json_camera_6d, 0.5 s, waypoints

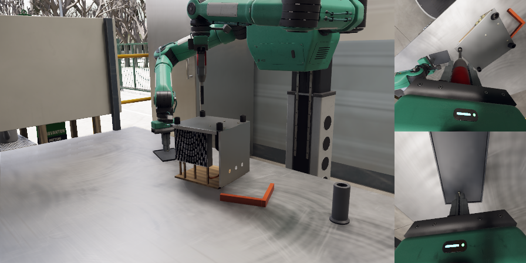R -132 71 1509, 2 97 23, -88 13 -46, 2. L 16 -210 1244, 3 97 24, -4 24 -97, 34. Camera 438, -3 -97 -24
{"right": {"position": [-0.132, 0.071, 1.509], "rotation": [0.473, 0.196, -0.859, -0.881, 0.131, -0.455], "gripper": 0.002}, "left": {"position": [0.016, -0.210, 1.244], "rotation": [0.999, -0.017, -0.045, -0.040, 0.238, -0.970], "gripper": 0.034}}

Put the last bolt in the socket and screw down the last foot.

{"right": {"position": [-0.131, 0.055, 1.505], "rotation": [0.473, 0.196, -0.859, -0.881, 0.129, -0.456], "gripper": 0.000}, "left": {"position": [0.013, -0.214, 1.248], "rotation": [0.999, -0.017, -0.045, -0.040, 0.238, -0.970], "gripper": 0.024}}
